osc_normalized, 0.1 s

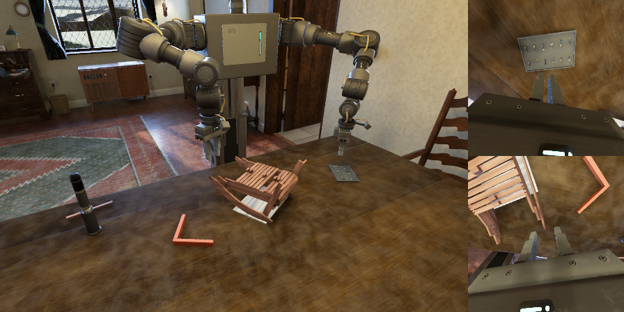R 492 -298 226, 0 0 -100, 45 -89 0, 34. L 505 305 107, 0 0 -100, 68 -73 0, 10. Base. Camera 1287 -552 657, -81 34 -47, 40 92 -2

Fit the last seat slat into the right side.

[-0.045, -0.133, 0.006, 0.000, 0.000, -0.024, 0.39, 0.000, 0.000, 0.000, 0.000, 0.000, 0.000, 0.82, 0.000, 0.000, 0.000]
